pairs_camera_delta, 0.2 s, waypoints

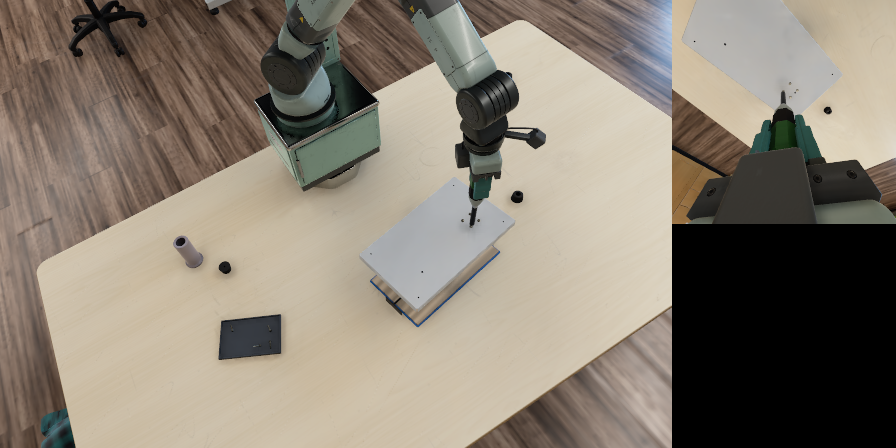R 281 -77 962, 19 54 82, -4 -83 55, 32. Camera 1084, -13 -54 -83

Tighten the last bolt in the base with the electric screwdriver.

position x=+0 y=+0 z=+1 rotation rx=+0.0 ry=-0.1 rz=+0.0 grip=-31
